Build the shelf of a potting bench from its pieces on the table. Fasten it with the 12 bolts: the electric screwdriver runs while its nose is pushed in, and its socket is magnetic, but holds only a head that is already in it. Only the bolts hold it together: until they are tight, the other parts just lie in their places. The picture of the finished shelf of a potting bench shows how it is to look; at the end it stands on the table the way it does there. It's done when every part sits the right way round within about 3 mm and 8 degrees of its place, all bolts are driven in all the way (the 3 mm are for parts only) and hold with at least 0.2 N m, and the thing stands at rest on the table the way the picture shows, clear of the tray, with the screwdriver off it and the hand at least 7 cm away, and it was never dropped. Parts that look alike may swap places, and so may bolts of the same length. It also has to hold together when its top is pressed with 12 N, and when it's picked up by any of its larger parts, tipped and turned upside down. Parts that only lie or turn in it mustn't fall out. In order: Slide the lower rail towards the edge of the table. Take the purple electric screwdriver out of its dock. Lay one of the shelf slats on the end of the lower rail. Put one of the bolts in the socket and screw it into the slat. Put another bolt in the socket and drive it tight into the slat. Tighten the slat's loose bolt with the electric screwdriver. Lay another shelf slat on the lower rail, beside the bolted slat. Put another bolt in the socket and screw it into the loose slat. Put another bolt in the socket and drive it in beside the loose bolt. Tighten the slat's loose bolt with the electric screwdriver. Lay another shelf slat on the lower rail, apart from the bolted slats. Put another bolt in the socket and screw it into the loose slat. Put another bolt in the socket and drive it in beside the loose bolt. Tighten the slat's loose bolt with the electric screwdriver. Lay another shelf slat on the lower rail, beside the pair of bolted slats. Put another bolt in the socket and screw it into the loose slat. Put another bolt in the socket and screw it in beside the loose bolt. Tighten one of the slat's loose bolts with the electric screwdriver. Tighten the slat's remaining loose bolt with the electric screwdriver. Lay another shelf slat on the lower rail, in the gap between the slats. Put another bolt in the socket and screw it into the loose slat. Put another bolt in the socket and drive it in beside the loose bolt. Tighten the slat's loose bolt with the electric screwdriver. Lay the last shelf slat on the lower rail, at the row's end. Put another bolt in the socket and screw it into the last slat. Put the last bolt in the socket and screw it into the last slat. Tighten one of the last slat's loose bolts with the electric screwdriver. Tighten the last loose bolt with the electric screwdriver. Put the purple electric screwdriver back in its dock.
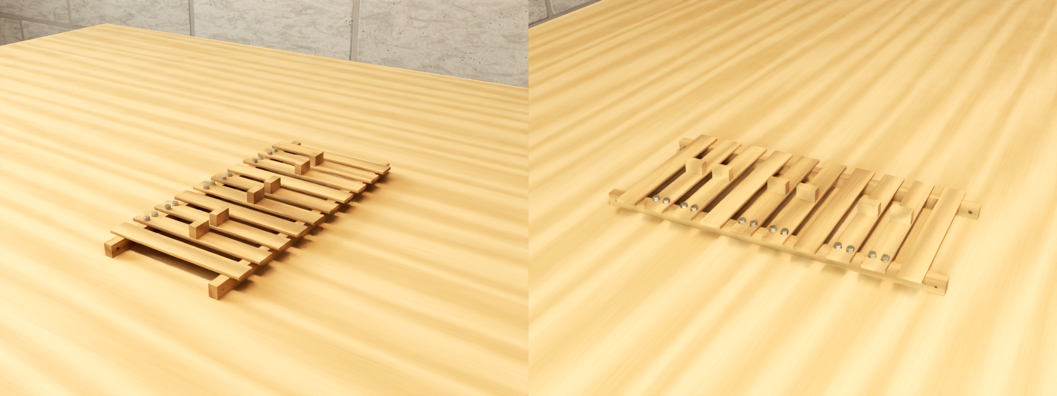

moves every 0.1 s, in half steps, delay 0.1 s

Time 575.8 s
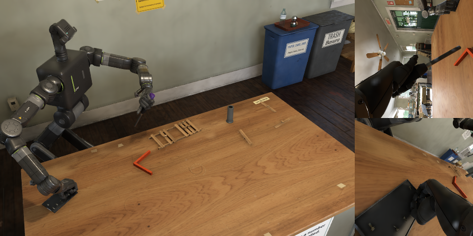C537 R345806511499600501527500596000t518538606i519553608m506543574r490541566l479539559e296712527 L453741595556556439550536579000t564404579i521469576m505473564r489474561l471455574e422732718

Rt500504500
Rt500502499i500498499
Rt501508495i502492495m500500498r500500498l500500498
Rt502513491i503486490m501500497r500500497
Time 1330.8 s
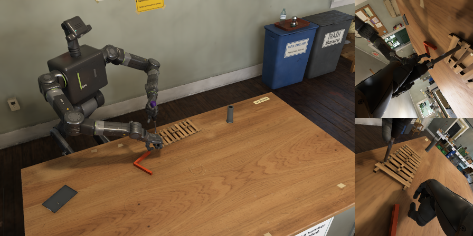C537 R452796580499600501586500551003t518533607i518560608m507543574r490540566l479539560e359726556 L460764615567527431573493568000t565404579i521471573m505473563r489475557l471455574e441747741

hold
hold
hold
hold
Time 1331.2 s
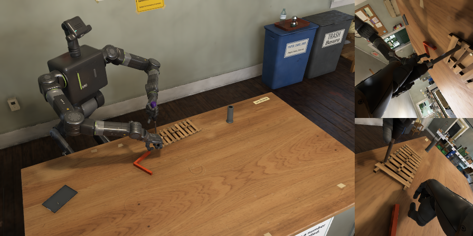C537 R452796580499600501586500551003t518533607i518560608m507543574r490540566l479539560e359726556 L460765615567528431573493568000t565404579i521471573m505473563r489475557l471455574e442747741

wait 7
L498498501
L499498503
hold
L498500504
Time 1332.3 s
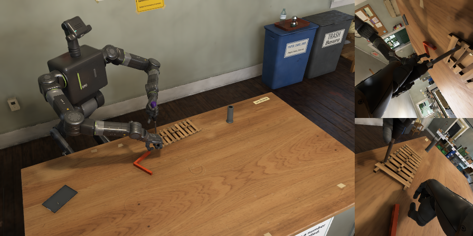C537 R452796580499600501586500551003t518533607i518560608m507543574r490540566l479539560e359726556 L460765615567528431573494568000t564404579i521471573m505473563r489475557l471455574e442747741

L495500503
L494500501
L494500497
L494500494
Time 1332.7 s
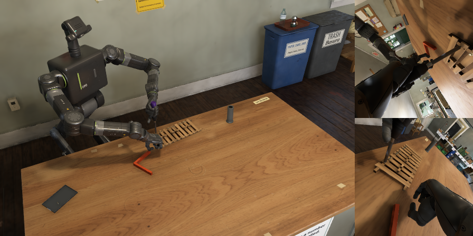C537 R452796580499600501586500551003t518533607i518560608m507543574r490540566l479539560e359726556 L460765615567528431573494568000t564403579i521471573m505473562r489475557l471455574e442747742

L498500497
L502500499
L503500501
L501498502
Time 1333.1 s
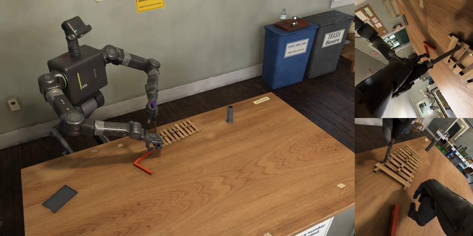C537 R452796580499600501586500551003t518533607i518560608m507543574r490540566l479539560e359726556 L460765615567528431573493568000t564404579i521471573m505473562r489475557l471455574e442747741

L499498503
L496498505e499498505
L493498504
L493498500
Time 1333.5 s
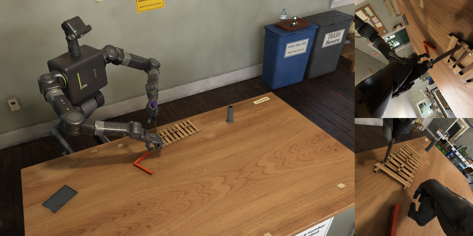C537 R452796580499600501586500551003t518533607i518560608m507543574r490540566l479539560e359726556 L460765615567528431573494568000t564403579i521471573m505473562r489475557l471455574e442747741

hold
L499500498
L499502498
L499504498
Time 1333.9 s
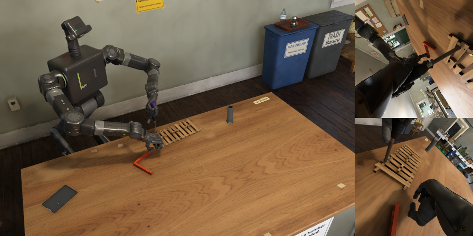C537 R452796580499600501586500551003t518533607i518560608m507543574r490540566l479539560e359726556 L460765615567528431573493568000t564404579i521471573m505473562r489475557l471455574e442747741

L499508498
L502510499
hold
L499506498
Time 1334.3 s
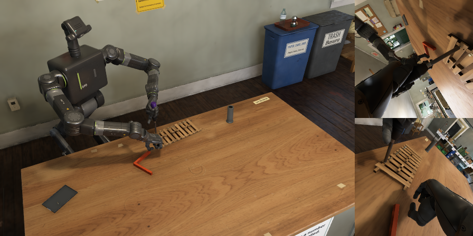C537 R452796580499600501586500551003t518533607i518560608m507543574r490540566l479539560e359726556 L460766615567528431573494568000t564403579i521471573m505473562r489475557l471455574e442747741

L499506498
hold
hold
hold
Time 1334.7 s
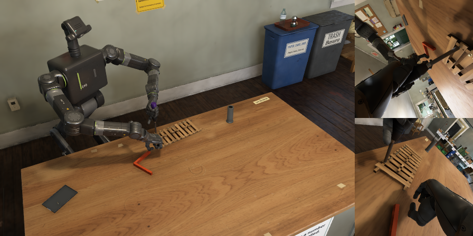C537 R452796580499600501586500551003t518533607i518560608m507543574r490540566l479539560e359726556 L460766615567529431573494568000t564403579i521471573m505473562r489475557l471455574e442747741

hold
hold
hold
hold
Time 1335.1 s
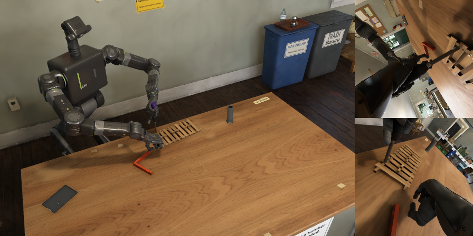C537 R452796580499600501586500551003t518533607i518560608m507543574r490540566l479539560e359726556 L460766615567529431573493568000t564403579i521471573m505473562r489475557l471455574e442747741

L498500501
L497498502
L497498502
L497498502
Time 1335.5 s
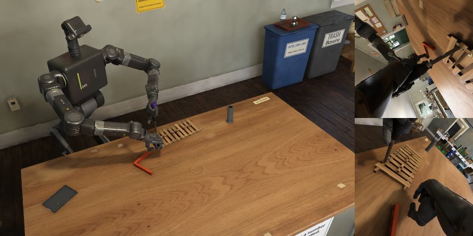C537 R452796580499600501586500551003t518533607i518560608m507543574r490540566l479539560e359726556 L460766615567529431573493568000t564403579i521471573m505473562r489475557l471455574e442747741

L497498502
hold
hold
hold
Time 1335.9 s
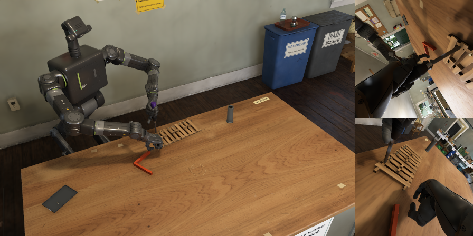C537 R452796580499600501586500551003t518533607i518560608m507543574r490540566l479539560e359726556 L460765615567528431573493568000t564403579i521471573m505473562r489475557l471455574e442747741

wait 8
L497500499
L501500497503500505500e509492495
L507500492508498509500
L516506484514498515500e529472474
L523510475518500519500
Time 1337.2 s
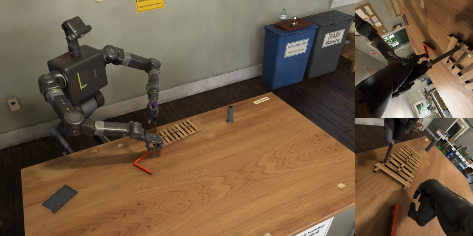C537 R452796580499600501586500551003t518533607i518560608m507543574r490540566l479539560e359726556 L461766614566533433573494569000t564404579i521471573m505473562r489475557l471455574e443746740

L528514472523500524500
L530516471524500525500
L530518471524500525500
L527520471524500525500
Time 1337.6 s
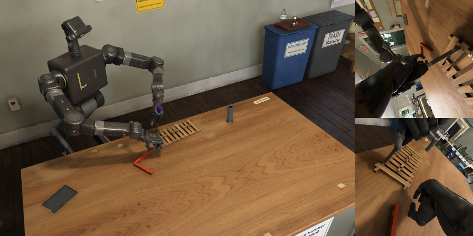C537 R452796580499600501586500551003t518533607i518560608m507543574r490540566l479539560e359726556 L467770609560552439573495568000t564404579i521471573m505473562r489475557l471455574e450740732

L523522473523500524500
L523522475520500523500
L515518482515500517500
L509510488510500510500
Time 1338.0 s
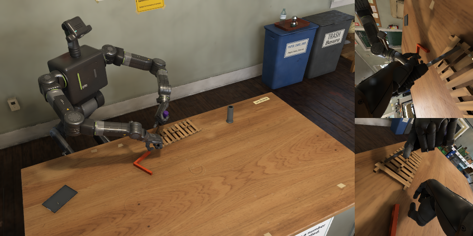C537 R452796580499600501586500551003t518533607i518560608m507543574r490540566l479539560e359726556 L472775604549570448574497567000t564404579i521471573m505473562r489475557l471455574e453737720

L502494496505500504500
L500480500
L498464501e506482503
L496458500
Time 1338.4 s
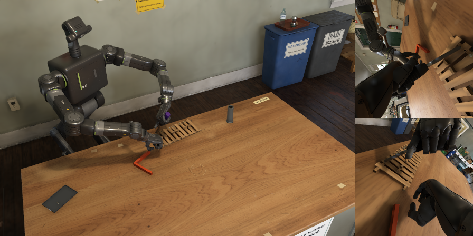C537 R452796580499600501586500551003t518533607i518560608m507543574r490540566l479539560e359726556 L472775603547573451574498567000t564404579i521471573m505473563r489475557l471455574e454737717

L496460500
L497468502
L498480501
hold
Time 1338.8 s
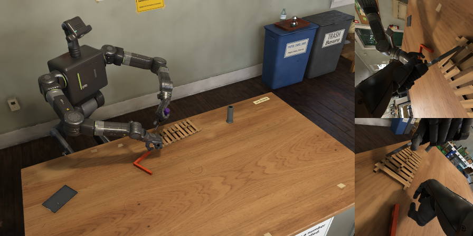C537 R452796580499600501586500551003t518533607i518560608m507543574r490540566l479539560e359726556 L472768604547573450574498567000t564404579i521471573m505473563r489475557l471455574e455733717

hold
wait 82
R496498500 L495494499
R487498494499506498500 L486488487497500502500
R477500484499514498500e480484482 L475478473493502504500
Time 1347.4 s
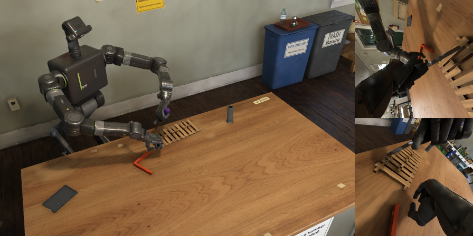C537 R452796580499600501586500551003t518533607i518560608m507543574r490540566l479539560e359726556 L472768603547573450574498567000t565404579i521471573m505473563r489475557l471455574e455733717

R461500472500524500500 L459466454490502506500
R447500464500532500500 L448456438486502508500
R439500459500538500500 L443452429483504510500
R436500458500540500500 L442452425481504511500
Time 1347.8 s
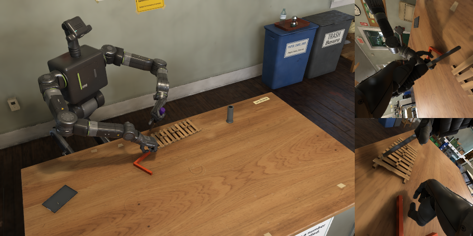C537 R444796574500600500594500535003t518533607i518560608m507543574r490540566l479539560e352721551 L464762593543571444575507566000t565404579i521471573m505473563r489475557l471455574e455734712

R436500461502540499500 L442450425480504509500
R435500464500540500500 L439450427482502508500
R437498463500542500500 L438446425482504508500
R440500461500540500500 L441446426483504510500e488500435
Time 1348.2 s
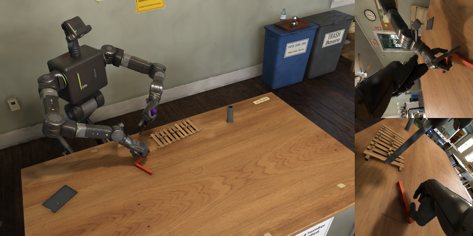C537 R431797566500600500600500509003t518533607i518560608m507543574r490540566l479539560e340717544 L453752578537565434576520562000t565404579i521471573m505473563r489475557l471455574e454735701

R441500458500540500500 L442448425481504511500
R439502459501540502500e442506488 L446452432483502510500
R440502461501540502500 L457464451485502506500
R441500462500540500500 L471472470490502503500
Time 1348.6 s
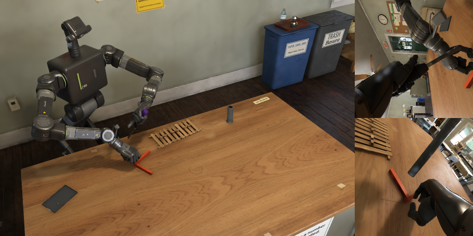C537 R420797558500600501598500481003t518533607i518560608m507543574r490540566l479539560e327719541 L442743562531559426575532557000t565404579i521471573m505473563r489475557l471455574e451736688

R442500464500540500500 L486484487495500503500
R440500465498540501500 L495492499
R439500463499540503500
R441500462500540500500
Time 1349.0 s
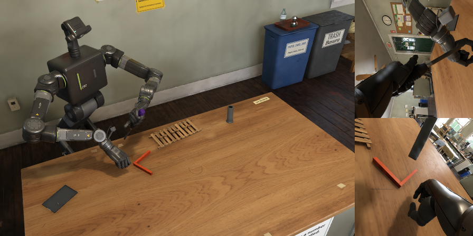C537 R408798550500600501589500455003t518533607i518560608m507543574r490540566l479539560e317721540 L439741559531557424575535556000t565404579i521471573m505473563r489475557l471455574e450736684

R441500462500540500500e459496501
R438502462500540500500
R439500463498540501500
R438502462498540501500
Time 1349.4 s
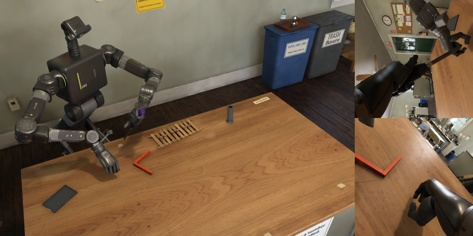C537 R396798542501600501574500432003t518533607i518560608m507543574r490540566l479539560e307721540 L439741559531557424575535556000t565404579i521471573m505473563r489475557l471455574e450736684

R439500463500540500500
R437500460501540502500
R439498459501540502500
R441498458498538501500
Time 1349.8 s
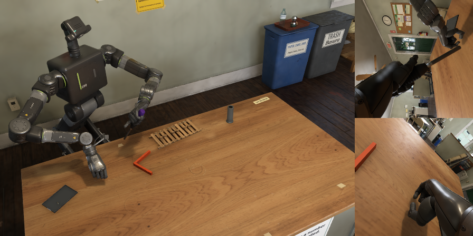C537 R384799534501600501552500415003t518533607i518560608m507543574r490540566l479539560e300721541 L439741559530557424575535556000t565404579i521471573m505473563r489475557l471455574e450736684

R441502458498540501500e474490503
R440504461500540500500
R438504462500540500500
R438506462500540500500
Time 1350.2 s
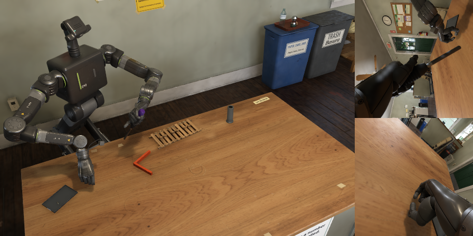C537 R373799526501600501528500404003t518533607i518560608m507543574r490540566l479539560e294719542 L439741559531557424575535556000t565404579i521471573m505473563r489475557l471455574e449736684

R441502462498540501500
R440498461498540501500
R438498462500540500500
R434500462500540500500
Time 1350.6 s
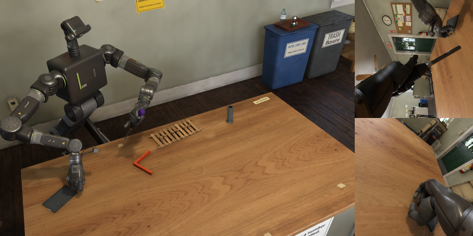C537 R361800518501600500501500400003t518533607i518560608m507543574r490540566l479539560e289719543 L439741559531557424575535556000t565404579i521471573m505473563r489475557l471455574e449736684

R437498463500540500500
R442496464501540502500
R444496463501540502500
R442498464498538501500
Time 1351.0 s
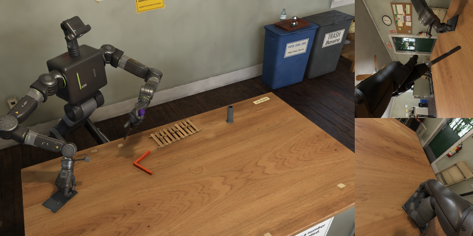C537 R349801510501600501473501404003t518533607i518560608m507543574r490540566l479539560e285717544 L439741559531557424575535556000t565404579i521471573m505473563r489475557l471455574e449736684

R438498462498540501500
R438500464500540500500
R441502462500540500500
R449504465498534501500e503496498
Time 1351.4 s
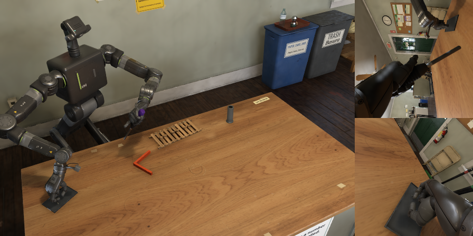C537 R337801503501600500448501414003t518533607i518560608m507543574r490540566l479539560e283717545 L439741559531557424575535556000t565404579i521471573m505473563r489475557l471455574e449736684

R461500469498528501500
R473496481500518500500
R484496493500510500500
hold
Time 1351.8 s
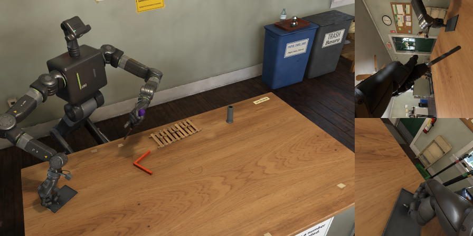C537 R330802497501600500434501424003t518533607i518560608m507543574r490540566l479539560e283716544 L439741559531557424575535556000t565404579i521471573m505473563r489475557l471455574e449736684

hold
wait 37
R504498502
R512502505
R520506507
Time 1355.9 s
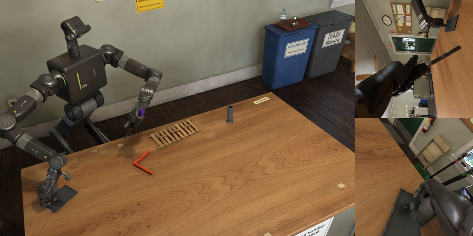C537 R330802497500600500434500425003t518533607i518560608m507543574r490540566l479539560e283716544 L439741559531557424575535556000t565404579i521471573m505473563r489475557l471455574e449736684

R526510508
R523510508
R515512505500502500500
R507512505
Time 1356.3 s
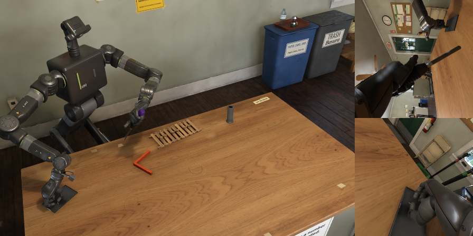C537 R334804498500600500434500425003t518533607i518560608m507543574r490540566l479539560e287718543 L439741559531557424575535556000t565404579i521471573m505473563r489475557l471455574e449736684

R502512503
R499508503
R499502503
Ri500501500
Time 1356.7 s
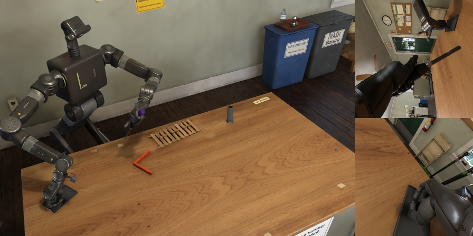C537 R335806498500600500433500425003t518533607i518560608m507543574r490540566l479539560e288719543 L439741559531557424575535556000t565404579i521471573m505473563r489475557l471455574e449736684

Rt500502499i500497500
Rt499505500i500495501
hold
Rt500503500i501496500
Rt500502500i500495500
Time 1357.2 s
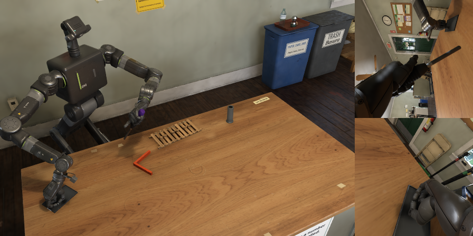C537 R335806498500600500433500426000t517537607i519556608m507543574r490540566l479539560e288720543 L439741559531557424575535556000t565404579i521471573m505473563r489475557l471455574e449736684

hold
Rt500503500
Rt500502498i500498499
Rt502508494i502493495m500500498r500500498l500500498
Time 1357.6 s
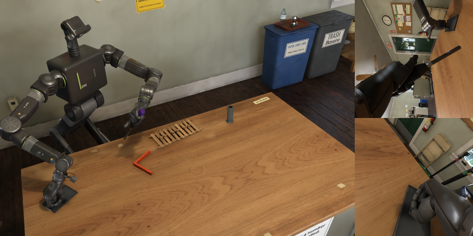C537 R335806498500600500433500426000t517539607i519552608m507543574r490540566l479539560e288720543 L439741559531557424575535556000t565404579i521471573m505473563r489475557l471455574e449736684

Rt502513491i503487491m500500497r500500497l501500497
Rt502515491i503486490m500500497
Rt502515491i502485490m500500497r500500497l501501497
Rm500500497r500500497
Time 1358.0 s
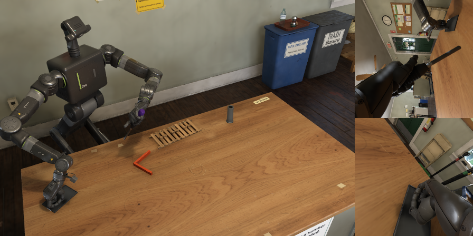C537 R335807498501600500433500425000t517540605i520552607m507543571r490540563l479539557e288720543 L439741559531557424575535556000t565404579i521471573m505473563r489475557l471455574e449736684

R499492505m500500497l500500498
R498484508m500500497r500500497l500500498
R499474505m500500497l500500498
R499470505m500500497r500501497l500501498
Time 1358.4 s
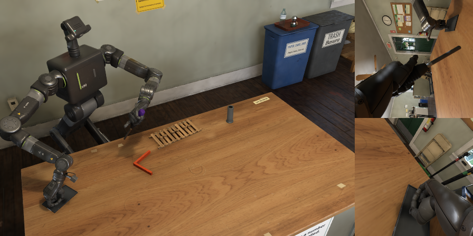C537 R335806499500600500433500425000t517540606i519552608m507543568r490540560l479540555e288719543 L439741559531557424575535556000t565404579i521471573m505473563r489475557l471455574e449736684

R500470504m500500497l500501498
R499474503r500501498
Rm500501498l500501498
R499492503r499501499
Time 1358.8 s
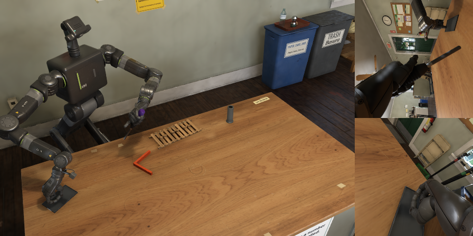C537 R335801499500600500433500425000t517540606i519552608m507543564r490541558l479541552e286717544 L439741559531557424575535556000t565404579i521471573m505473563r489475557l471455574e449736684

Rm500501499r499501499
Rm500501499
Rr500501499
hold
hold
hold
hold
Ri504485489
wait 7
Ri504485488
hold
hold
Rt503515491
hold
hold
hold
R501486502
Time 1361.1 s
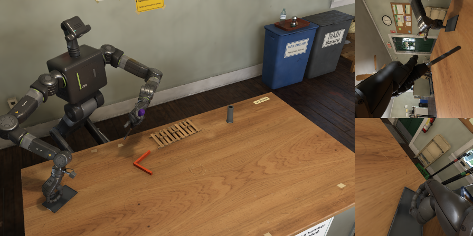C537 R335800499500600500433500425000t517540606i519552608m507545562r490543556l478542551e286717544 L439741559531557424575535556000t565404579i521471573m505473563r489475557l471455574e449736684

R500472500500498500500
R505466504505492501500
R513472511513482502500
R522482517518472503500
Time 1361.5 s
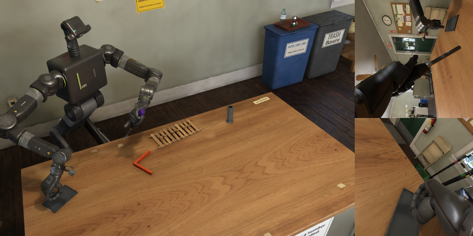C537 R336796499500600503436502423000t517540606i519552608m507545562r490543556l478542551e284716544 L439741559531557424575535556000t565404579i521471573m505473563r489475557l471455574e449736684

R523488519521468504500
R524490521523466503500
R524492521523466503500t503514492
R524492521523466503500
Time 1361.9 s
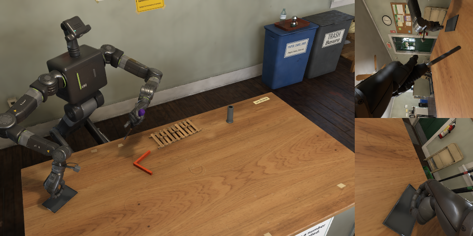C537 R340794503495599516454512412000t517540606i519552608m507545562r490543556l478542551e284715544 L439741559531557424575535556000t565404579i521471573m505473563r489475557l471455574e449736684

R524494521523466503500
R524492521523466503500
R525492523523466503500e515494494
R525492523522466501500
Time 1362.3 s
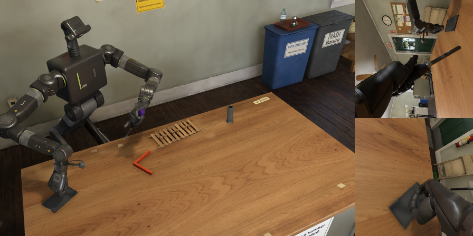C537 R344793507488595530475526407000t517540606i519552608m507545562r490543556l478542551e286715543 L439741559531557424575535556000t565404579i521471573m505473563r489475557l471455574e449736684

R523494524520466502500
R523494524519464501500
R524492525518464499500
R525490523517464497500
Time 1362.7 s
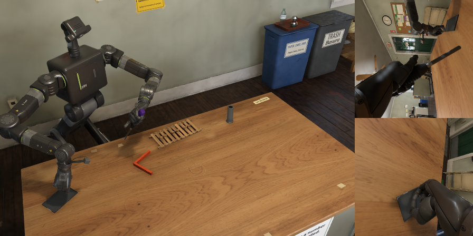C537 R349792512478590538497539408000t517540606i519552608m507545562r490543556l478542551e289714542 L439741559531557424575535556000t565404579i521471573m505473563r489475557l471455574e450736684

R523490524517464497500
R523492524517462497500i504485487
R526492524517462497500
R527492523516462495500
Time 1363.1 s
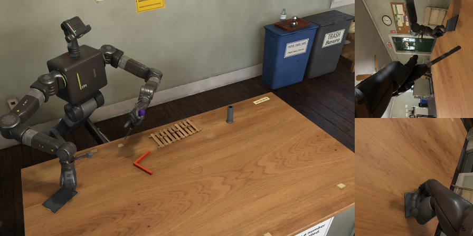C537 R353790516469585542521549415000t517540606i519552608m507545562r490543556l478542551e291715542 L439741559531557424575535556000t565404579i521471573m505473563r489475557l471455574e450736684

R525492523516464495500
R522492526516464495500
R522492529515464494500
R523492528512462493500
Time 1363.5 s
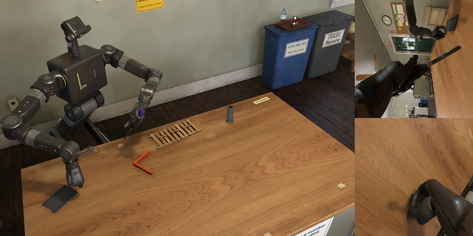C537 R358789520461582542542557429000t517540606i519552608m507545562r490543556l478542551e294715541 L439741559531557424575535556000t565404579i521471573m505473563r489475557l471455574e450736684

R524492525512462493500e514498496
R525492527511462491500
R522492526511464491500
R522492529510464490500
